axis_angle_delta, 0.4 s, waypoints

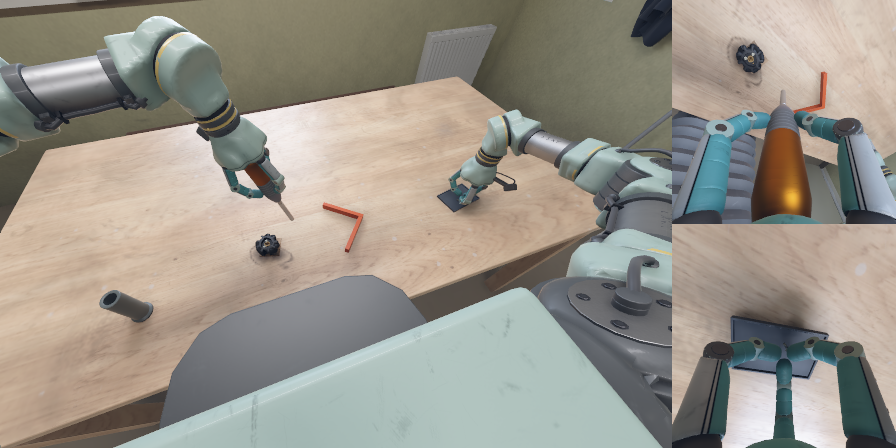R 441 -572 780, 0 1 -100, 14 99 1, 8, tips 0 -12 133, 11 6 132, -11 6 133. L 472 -8 995, 0 -24 -97, 93 -36 8, 29, tips 0 21 146, 19 -15 145, -20 -10 145. Base. Camera 95 -26 1355, 54 -19 -82, -33 -94 0

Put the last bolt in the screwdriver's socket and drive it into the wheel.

right position: -0.3 -0.4 -0.5; rotation: 0.00 0.00 -1.00 19.2; gripper: 0.9; thumb: 0.0 0.0 0.0; index: 0.0 0.0 0.0; middle: 0.0 0.0 0.0
left position: 0.0 0.0 0.1; gripper: 1.4; thumb: 0.0 -2.4 -1.3; index: -2.8 2.1 -2.1; middle: 2.7 1.4 -1.7
base: 0.0 0.0 0.0
